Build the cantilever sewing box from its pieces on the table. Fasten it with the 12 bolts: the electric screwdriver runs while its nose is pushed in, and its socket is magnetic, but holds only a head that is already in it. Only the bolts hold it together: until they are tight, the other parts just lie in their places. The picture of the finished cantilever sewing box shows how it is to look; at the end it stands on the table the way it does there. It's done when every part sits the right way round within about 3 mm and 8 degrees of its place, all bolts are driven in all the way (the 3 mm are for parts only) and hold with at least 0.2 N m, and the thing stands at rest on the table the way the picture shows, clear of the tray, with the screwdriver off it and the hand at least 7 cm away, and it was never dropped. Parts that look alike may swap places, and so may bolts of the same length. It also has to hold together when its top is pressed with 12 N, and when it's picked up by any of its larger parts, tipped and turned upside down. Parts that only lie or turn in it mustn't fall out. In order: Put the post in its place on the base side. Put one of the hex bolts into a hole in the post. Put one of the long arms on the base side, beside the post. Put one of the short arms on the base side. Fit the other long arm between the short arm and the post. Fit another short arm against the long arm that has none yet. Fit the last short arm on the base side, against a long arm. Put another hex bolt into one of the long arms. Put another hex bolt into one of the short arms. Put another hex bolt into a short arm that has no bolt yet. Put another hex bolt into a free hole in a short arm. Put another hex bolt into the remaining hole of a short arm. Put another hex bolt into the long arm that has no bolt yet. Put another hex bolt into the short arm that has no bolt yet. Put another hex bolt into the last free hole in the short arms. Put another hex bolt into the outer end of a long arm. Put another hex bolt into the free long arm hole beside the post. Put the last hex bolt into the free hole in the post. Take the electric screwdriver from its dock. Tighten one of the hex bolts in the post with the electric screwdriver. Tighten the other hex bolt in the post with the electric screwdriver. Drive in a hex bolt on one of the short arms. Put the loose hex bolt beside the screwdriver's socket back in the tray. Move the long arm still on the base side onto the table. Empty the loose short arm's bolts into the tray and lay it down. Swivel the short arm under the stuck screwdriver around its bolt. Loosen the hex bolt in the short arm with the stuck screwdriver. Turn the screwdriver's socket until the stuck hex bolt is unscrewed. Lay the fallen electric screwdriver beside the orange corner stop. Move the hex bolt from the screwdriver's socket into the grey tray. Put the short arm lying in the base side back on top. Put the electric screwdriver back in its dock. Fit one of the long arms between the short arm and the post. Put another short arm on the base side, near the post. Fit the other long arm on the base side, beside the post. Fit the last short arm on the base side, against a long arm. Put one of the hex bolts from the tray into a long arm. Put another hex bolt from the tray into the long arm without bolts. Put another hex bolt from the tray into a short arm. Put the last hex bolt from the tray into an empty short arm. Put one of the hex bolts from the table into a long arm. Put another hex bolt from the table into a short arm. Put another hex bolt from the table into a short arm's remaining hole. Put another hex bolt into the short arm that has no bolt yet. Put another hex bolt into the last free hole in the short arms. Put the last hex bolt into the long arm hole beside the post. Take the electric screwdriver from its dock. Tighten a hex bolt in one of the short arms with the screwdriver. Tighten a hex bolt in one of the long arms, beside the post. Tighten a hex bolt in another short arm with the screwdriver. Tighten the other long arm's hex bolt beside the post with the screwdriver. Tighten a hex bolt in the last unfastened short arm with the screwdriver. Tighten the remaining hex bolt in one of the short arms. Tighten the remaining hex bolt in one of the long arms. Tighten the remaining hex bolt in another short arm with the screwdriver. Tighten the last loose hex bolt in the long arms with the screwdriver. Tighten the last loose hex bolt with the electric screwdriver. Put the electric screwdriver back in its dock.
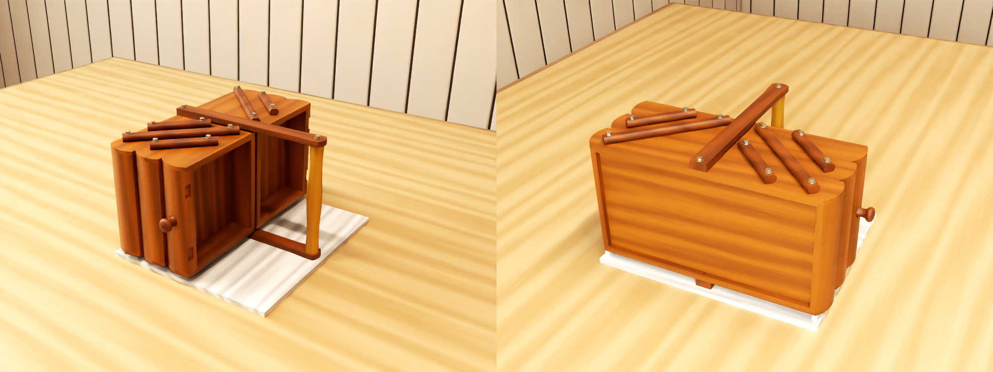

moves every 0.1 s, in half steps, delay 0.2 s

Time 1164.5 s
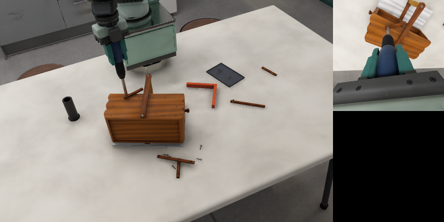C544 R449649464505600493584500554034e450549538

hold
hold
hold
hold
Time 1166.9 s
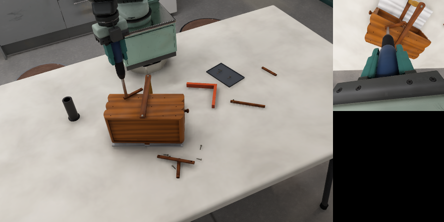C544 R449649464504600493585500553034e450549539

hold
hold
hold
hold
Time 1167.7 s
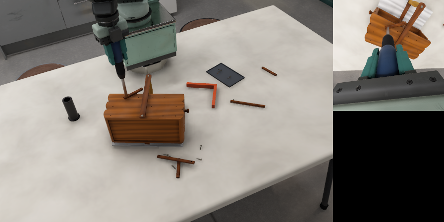C544 R449649464504600493585500553034e451549538

hold
hold
hold
R501494501
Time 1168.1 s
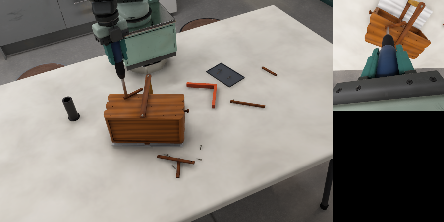C544 R449649464504600493585500553034e450549538

hold
hold
R501492499
hold
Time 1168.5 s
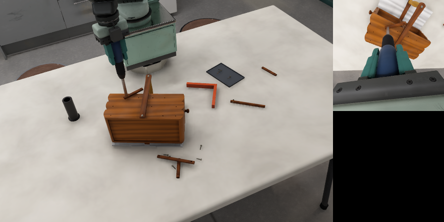C544 R449649464504600493584500553034e450549539

hold
hold
hold
hold
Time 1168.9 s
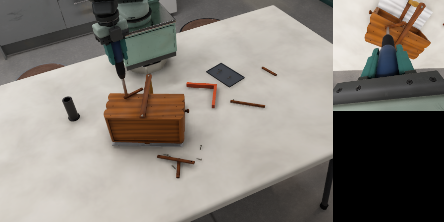C544 R450648464504600493584500553034e451549539

hold
hold
hold
hold
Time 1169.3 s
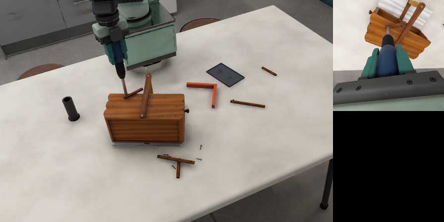C544 R449648464504600493584500554034e451549539

hold
hold
hold
hold
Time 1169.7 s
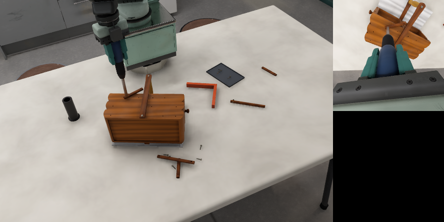C544 R450648464504600493584500554034e451549539

hold
hold
hold
hold
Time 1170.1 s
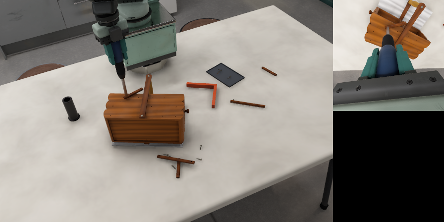C544 R449648464505600493584500554034e450549538

hold
hold
hold
hold
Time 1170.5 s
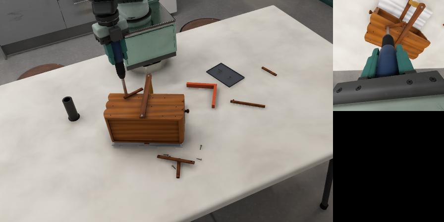C544 R450648464504600493584500553034e451549539

hold
hold
hold
hold
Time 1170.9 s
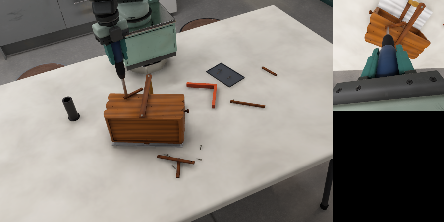C544 R450648464504600493584500554034e451549539

hold
hold
hold
hold
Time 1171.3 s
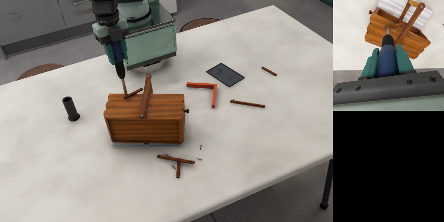C544 R450648464504600493585500553034e451549539

hold
hold
hold
hold
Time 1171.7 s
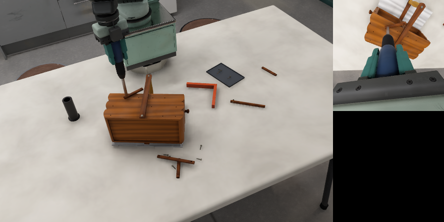C544 R449648464505600493584500554034e450549538

hold
hold
hold
hold
